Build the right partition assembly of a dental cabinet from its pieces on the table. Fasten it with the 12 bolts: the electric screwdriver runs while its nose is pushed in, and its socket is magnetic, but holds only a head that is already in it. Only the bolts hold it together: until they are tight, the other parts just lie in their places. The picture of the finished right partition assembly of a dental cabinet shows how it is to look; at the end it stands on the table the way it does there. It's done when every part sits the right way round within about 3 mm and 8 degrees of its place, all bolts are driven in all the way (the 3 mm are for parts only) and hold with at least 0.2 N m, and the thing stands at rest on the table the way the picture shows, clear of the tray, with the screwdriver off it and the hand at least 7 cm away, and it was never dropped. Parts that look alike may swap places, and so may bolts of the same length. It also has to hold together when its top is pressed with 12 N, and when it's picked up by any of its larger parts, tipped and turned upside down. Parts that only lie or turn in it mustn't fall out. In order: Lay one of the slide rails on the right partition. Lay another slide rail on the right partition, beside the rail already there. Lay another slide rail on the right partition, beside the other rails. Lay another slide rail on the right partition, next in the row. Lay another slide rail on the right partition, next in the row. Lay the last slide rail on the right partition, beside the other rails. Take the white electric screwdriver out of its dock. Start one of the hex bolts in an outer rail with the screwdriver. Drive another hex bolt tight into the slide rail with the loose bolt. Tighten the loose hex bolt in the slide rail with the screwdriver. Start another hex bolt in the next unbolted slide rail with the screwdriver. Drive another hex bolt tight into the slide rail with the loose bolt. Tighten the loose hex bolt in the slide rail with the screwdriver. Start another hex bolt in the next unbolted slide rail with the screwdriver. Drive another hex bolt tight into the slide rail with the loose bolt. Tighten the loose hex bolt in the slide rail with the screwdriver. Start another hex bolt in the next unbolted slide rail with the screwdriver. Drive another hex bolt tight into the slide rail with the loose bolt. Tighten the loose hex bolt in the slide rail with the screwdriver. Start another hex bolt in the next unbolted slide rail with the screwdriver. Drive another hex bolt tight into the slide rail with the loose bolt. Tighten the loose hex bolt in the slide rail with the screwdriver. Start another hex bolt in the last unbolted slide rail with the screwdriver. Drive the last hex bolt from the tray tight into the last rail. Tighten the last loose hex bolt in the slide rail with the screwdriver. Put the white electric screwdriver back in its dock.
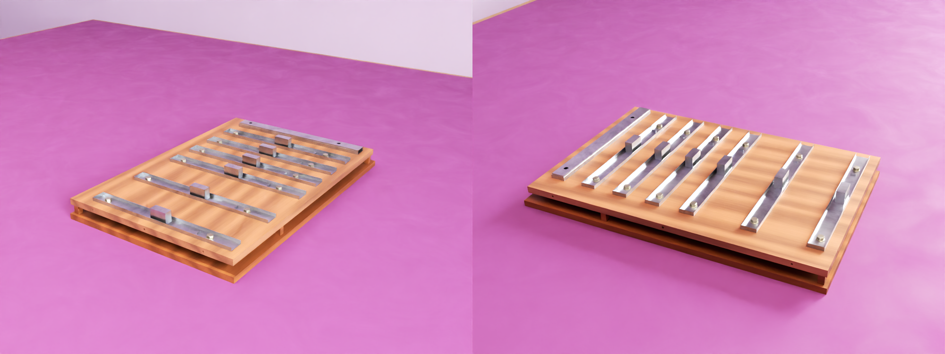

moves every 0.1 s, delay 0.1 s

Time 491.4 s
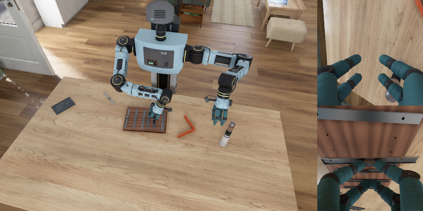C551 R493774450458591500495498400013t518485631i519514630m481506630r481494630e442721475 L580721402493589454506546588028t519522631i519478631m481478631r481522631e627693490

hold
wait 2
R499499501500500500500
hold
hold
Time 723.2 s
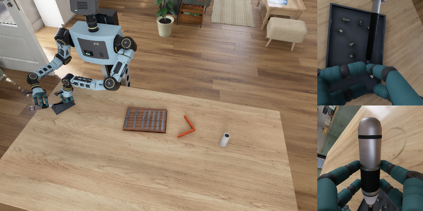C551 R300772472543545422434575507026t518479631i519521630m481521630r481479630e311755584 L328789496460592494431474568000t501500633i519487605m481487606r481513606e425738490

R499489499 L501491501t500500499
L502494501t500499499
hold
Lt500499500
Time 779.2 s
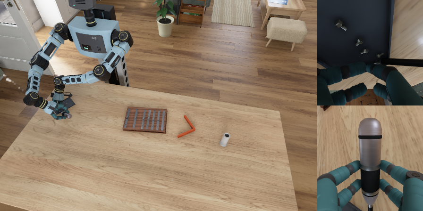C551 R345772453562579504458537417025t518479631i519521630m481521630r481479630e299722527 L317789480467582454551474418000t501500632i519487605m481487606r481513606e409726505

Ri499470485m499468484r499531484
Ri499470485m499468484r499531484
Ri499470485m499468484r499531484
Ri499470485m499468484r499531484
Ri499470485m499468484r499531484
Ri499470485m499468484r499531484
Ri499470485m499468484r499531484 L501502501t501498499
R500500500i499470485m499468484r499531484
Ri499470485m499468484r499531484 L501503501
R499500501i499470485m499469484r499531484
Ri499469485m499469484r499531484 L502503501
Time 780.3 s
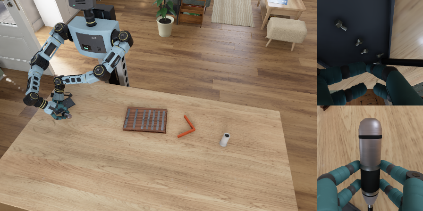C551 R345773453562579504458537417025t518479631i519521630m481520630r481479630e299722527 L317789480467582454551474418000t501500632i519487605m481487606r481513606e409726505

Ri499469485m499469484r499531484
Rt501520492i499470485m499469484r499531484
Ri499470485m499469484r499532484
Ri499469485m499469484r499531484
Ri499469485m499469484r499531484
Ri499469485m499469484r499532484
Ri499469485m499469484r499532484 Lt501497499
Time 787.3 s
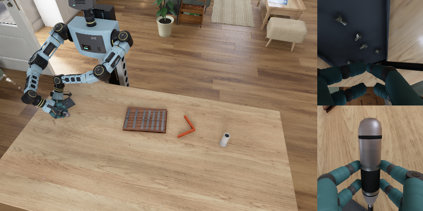C551 R344769453562578504458537417025t518479631i519521630m481521630r481479630e297721527 L316787480467582454551474418000t502499632i519487605m481487606r481513606e409726505

Ri499469484m499468484r499531484
Ri499469484m499468484r499531484
Rm499468484r499531484
Rm499468484r499531484
Rm499468484r499531484
Rm499468484r499531484
Rm499468484r499531484
Rm499468484r499531484
Rm499468484r499531484
Rm499468484r499531484
Rm499468484r499531484
Rm499468484r499531484
Rm499468484r499531484
Rm499468484r499531484
Rm499468484r499531484
R501497501m499468484r499531484 L502496501
R501494501m499468484r499531484 L502491501
R501491501m499468484r499531484 L507487506504496501500
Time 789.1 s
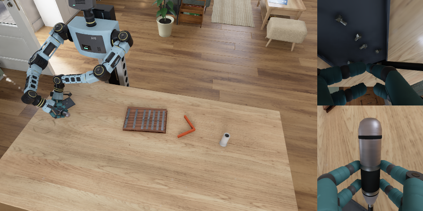C551 R344769453562578504458537417025t518479631i519521630m481521630r481479630e297721527 L316787480467582454551474418000t502499632i519487605m481487606r481513606e410725504

R502489501499500499500m499468484r499531484 L515487513509490503500
R504486501498500497500m499468484r499531484 L525488521516483504500
R508483501495500494500m499468484r499531484 L536489524522477505500
R514480500493500491500i499469484m499468484r499531484 L546490524526473506500
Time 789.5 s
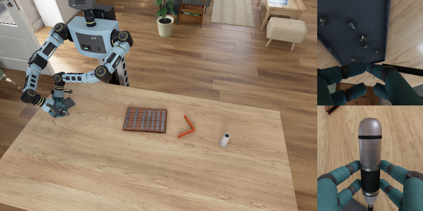C551 R345766453563578503459537417025t518479631i519521630m481521630r481479630e296720528 L320783483469585458559482421000t502499632i519487605m481487606r481513606e413726502

R520477499491500489500i499469484m499468484r499531484 L553490521528471506500
R526476497490500487500i499469484m499468484r499531484 L559491516528470506500e552517491
R530476495489500486500i499469484m499468484r499531484 L562491510529470506500
R533478494489500486500m499468484r499531484e504507500 L565491504529471506500
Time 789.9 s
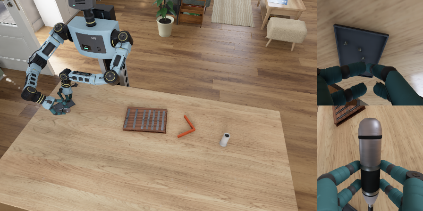C551 R350759452571570497463533413025t518479631i519521630m481521630r481479630e295722530 L336780491473593476581509442000t502499632i519487605m481487606r481513606e428732499

R535480494490499487500i499469484m499468484r499531484 L568492500529471505500
R536481493490499488500i499469484m499468484r499531484 L569493495528471505500
R536483493490500488500i499469484m499468484r499531484 L569494490528471505500
R537484493490500487500i499469484m499468484r499531484 L568495486528471506500
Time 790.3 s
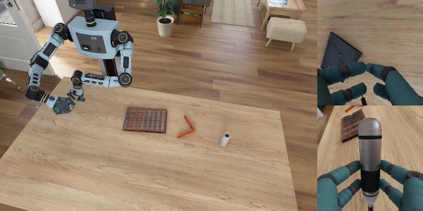C551 R362752450581558490468528409025t518479631i519521630m481521630r481479630e296724530 L357777491470595497593529478000t502499632i519487605m481487606r481513606e450737499

R537485493490500487500i499469484m499468484r499531484 L566495482528472506500
R537486494490500487500i499469484m499468484r499531484 L565496478528472506500
R537487494490500488500i499469484m499468484r499531484 L564496474527472506500
R537488494490500487500i499469484m499468484r499531484 L562497469528471506500
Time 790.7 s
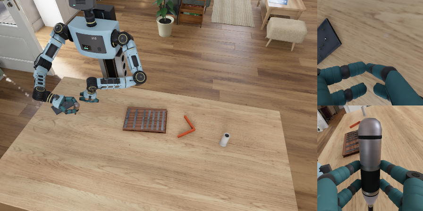C551 R374747447588544484472522406025t518479631i519521630m481521630r481479630e302728529 L379775485461591516591536519000t502499632i519487605m481487606r481513606e471738505

R537489494489500486500i499469484m499468484r499531484 L560497465528471506500
R536490495488500485500i499469484m499468484r499531484 L556497460528471506500
R535491495487500485500i499469484m499468484r499531484 L552498457528471506500
R531493497487500484500i499469484m499468484r499531484 L546498454528470506500
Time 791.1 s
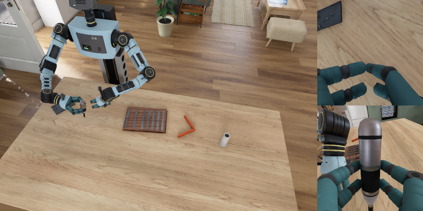C551 R386743445594528480476514404025t518479631i519521630m481521630r481479630e310733528 L398773474447580529576529558000t502499632i519487605m481487606r481513606e484735511

R526495499488500485500i499469484m499468484r499531484 L539499453528471506500
R519497501489500486500i499469484m499468484r499531484 L529499455525473506500
R512497503491500488500i499469484m499468484r499531484 L519500461521478505500
R507498503493500491500i499469484m499468484r499531484 L511500473514484503500
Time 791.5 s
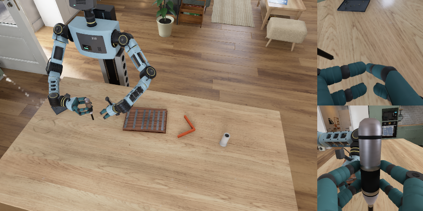C551 R396741443597508478478505403025t518479631i519521630m481521630r481479630e319738529 L412773457432565532550510586000t502499632i519487605m481487606r481513606e483734510

Ri499469485m499468484r499531484 L505500486508491501500
Ri499469485m499468484r499531484 L501499495
Ri499469484m499468484r499531484
Ri499469484m499468484r499531484
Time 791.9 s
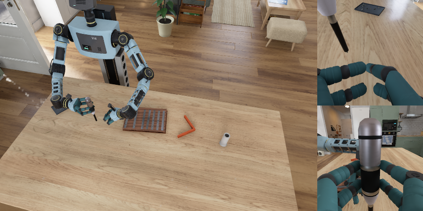C551 R398740444598499478478501402025t518479631i519521630m481521630r481479630e322740530 L415773450425559531538500592000t502499632i519487605m481487606r481513606e480734507

Ri499469484m499468484r499531484
Ri499469484m499468484r499531484
R499498502t501520493i499469485m499468484r499531484
Ri499469485m499468484r499531484 B499505500
Ri499469484m499468484r499531484 B497513500
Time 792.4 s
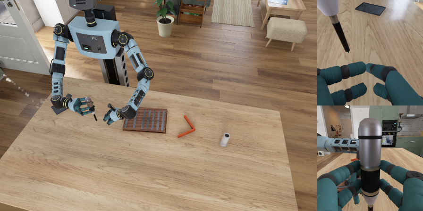C551 R398740444598499478478501402025t519479631i519521630m481521630r481479630e322740530 L415773450426559530538500593000t502499632i519487605m481487606r481513606e480734507

Ri499469484m499468484r499531484 B496522500
Ri499469484m499468484r499531484 B494531500
Ri499469484m499468484r499531484 B492539500
Ri499469484m499468484r499531484 B491546500
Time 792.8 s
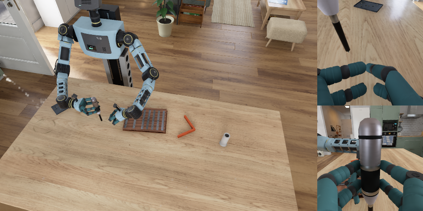C551 R408740443598499478478501402025t519479631i519521630m481521630r481479630e331740529 L426773449426560530538500593000t502499632i519487605m481487606r481513606e489734507

Ri499469484m499468484r499531484 B490551500
Rm499468484r499531484 B489556500
Rm499468484r499531484 B488559500
Rm499468484r499531484 B488561500
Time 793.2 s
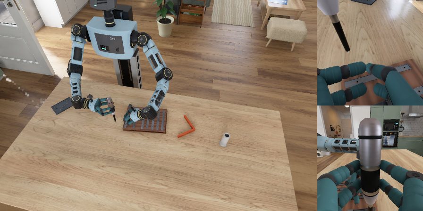C551 R433740443598499478478501402025t519479631i519521630m481521630r481479630e354740528 L450773448426560530538500593000t502499632i519487605m481487606r481513606e512734506

Rm499468484r499531484 B488562500
Rm499468484r499531484 B488561500
Rm499468484r499531484 B488558500
Rm499468484r499531484 B489554500
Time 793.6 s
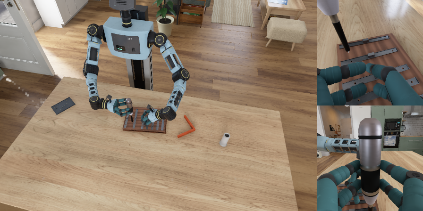C551 R461740441598499478478501402025t519479631i519521630m481521630r481479630e382740527 L478773447425559530538500593000t502499632i519487605m481487606r481513606e539734505

Rm499468484r499531484 B490549500
Rr499531484 B491543500
Rr499531484 B492536500
Rr499531484 B494528500
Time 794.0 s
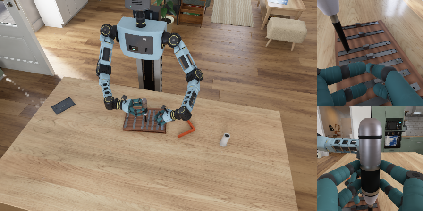C551 R482740441598499478478501402025t519479631i519521630m481521630r481479630e404740527 L499773447425559530538500593000t502499632i519487605m481487606r481513606e562734504

Rr499531484 B496520501
B498510500
hold
hold
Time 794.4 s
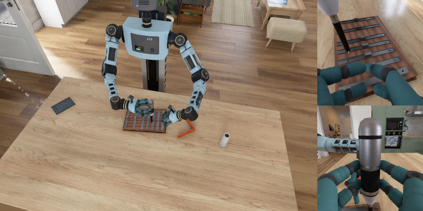C551 R490740441598499478478501402025t519479631i519521630m481521630r481479630e413740526 L507773446425559530538500593000t502499632i519487605m481487606r481513606e571734504

hold
Ri499469485
hold
hold
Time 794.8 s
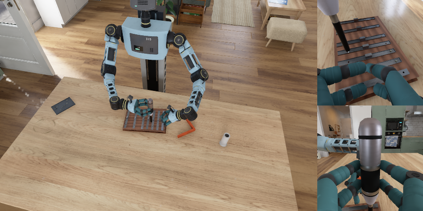C551 R489740441598499478478501402025t519479631i519521630m481521630r481479630e413740526 L506773446426559530538500593000t502499632i519487605m481487606r481513606e571734504

hold
hold
hold
Rt500520492
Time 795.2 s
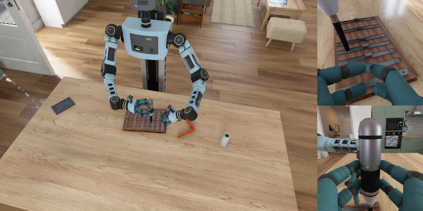C551 R489740441598499478478501402025t519479631i519521630m481521630r481479630e413740526 L506773446426559530538500593000t502499632i519487605m481487606r481513606e571734504

hold
hold
hold
hold
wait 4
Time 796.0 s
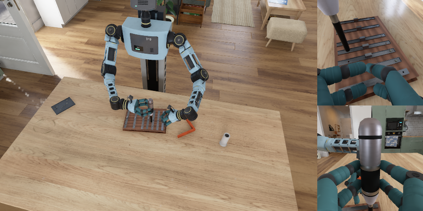C551 R489740441598499478478501402025t519479631i519521630m481521630r481479630e413740526 L506773446426559530538500593000t502499632i519487605m481487606r481513606e571734504

hold
hold
hold
hold
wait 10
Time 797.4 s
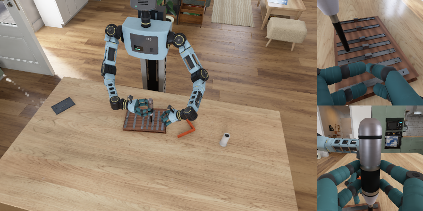C551 R489740441598499478478501402025t519479631i519521630m481521630r481479630e413740526 L506773446426559530538500593000t502499632i519487605m481487606r481513606e571734504

hold
hold
hold
hold
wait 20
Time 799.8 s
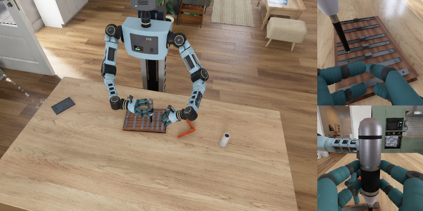C551 R489740441598499478478501402025t519479631i519521630m481521630r481479630e413740526 L506773446426559530538500593000t502499632i519487605m481487606r481513606e571734504

hold
hold
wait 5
R501501500 L500500501
R503506496 L500502501
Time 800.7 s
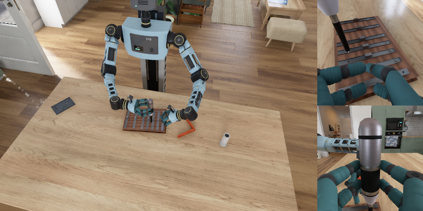C551 R489740441598499478478501402025t519479631i519521630m481521630r481479630e413740526 L506773446426559530538500593000t502499632i519487605m481487606r481513606e571734504

R505511494 L501505500
R503512495 L502508499
R502510498 L502509498
R500507501 L502510498
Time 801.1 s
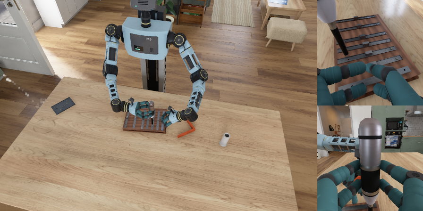C551 R490744438598499478478501402025t519479631i519521630m481521630r481479630e417738525 L507775446425559531538500593000t502499632i519487605m481487606r481513606e570734504

R499504502 L502509499
R499503502 L502508499
L502505499
hold
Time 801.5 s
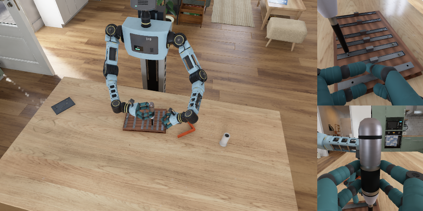C551 R490746438598499478478501402025t519479631i519521630m481521630r481479630e418738524 L508778445425559531538500593000t502499632i519487605m481487606r481513606e569734503

R499499502
hold
hold
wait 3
Rr501531484
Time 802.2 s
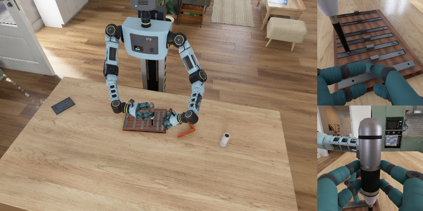C551 R490747438598499478478501402025t519479631i519521630m481521630r481479630e418738524 L508779444426559530538500593000t502499632i519487605m481487606r481513606e568734503

Rr501531484
Rr501531484
Rm501469484r501531484
Rm501469484r501531484
Rm501469484r501531484
Rm501469484r501531484
R500499502m501469484r501531484
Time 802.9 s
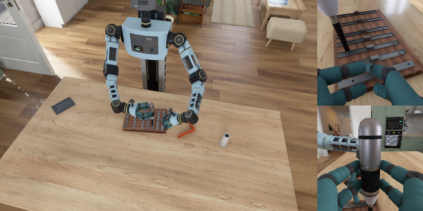C551 R490747438598499478478501402025t519479631i519521630m481521630r481479630e418738524 L508779444426559530538500593000t502499632i519487605m481487606r481513606e568734503

R500500502m501469484r501531484
R500501502m501469484r501531484
R499501502m501469484r501531484
R499501501m501469484r501531484
R499501501m501469484r501531484
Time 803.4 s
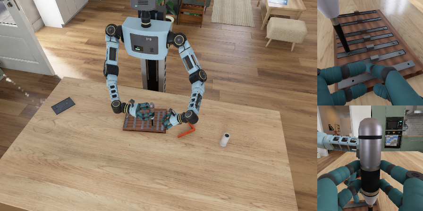C551 R490747438598499478478501402025t519479631i519521630m481521630r481479630e418738524 L508779444426559530538500593000t502499632i519487605m481487606r481513606e568734503

R499501502m501469484r501531484
R499501502m501469484r501531484
R499501502m501469484r501531484
R499501502m501469484r501531484
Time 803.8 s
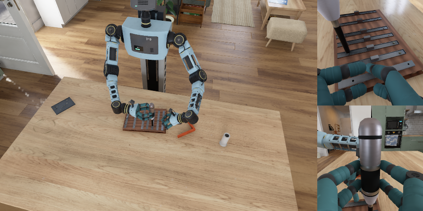C551 R490748438598499478478501402025t519479631i519521630m481521630r481479630e419738524 L508779444426559530538500593000t502499632i519487605m481487606r481513606e568734503

Rm501469484r501531484
Rm501469484r501531484
Ri501469484m501469484r501531484
Ri501469484m501469484r501531484
Ri501469484m501469484r501531484
Ri501469484m501469484r501531484
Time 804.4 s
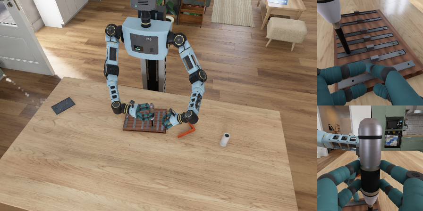C551 R490749438598499478478501402025t519479631i519521630m481521630r481479630e419738524 L508779444426559530538500593000t502499632i519487605m481487606r481513606e568734503

Ri501469484m501469484r501531484
Ri501469484m501469484r501531484
Ri501469484m501469484r501531484
Ri501469484m501469484r501531484
Ri501469484m501469484r501531484
Ri501469484m501469484r501531484
Ri501469484m501469484r501531484
R500499501i501469484m501469484r501531484
Ri501469484m501469484r501531484
R500499502i501469484m501469484r501531484
Ri501469484m501469484r501531484
R499500503i501469484m501469484r501531484
R499500502i501469485m501469485r501531485
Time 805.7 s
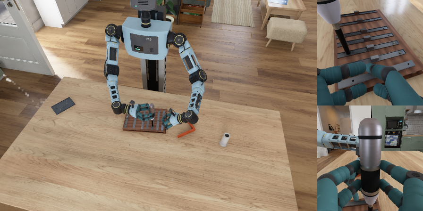C551 R491749438598499478478501402025t519479631i519521630m481521630r481479630e419738524 L508779444426559530538500593000t502499632i519487605m481487606r481513606e568734503

Ri501469485m501469485r501531485
Rt499520492i501469484m501469484r501531484
Ri501469484m501469484r501531484
Ri501469484m501469484r501531484
Rt500520492i501469485m501469485r501531485
Ri501469485m501469485r501531485
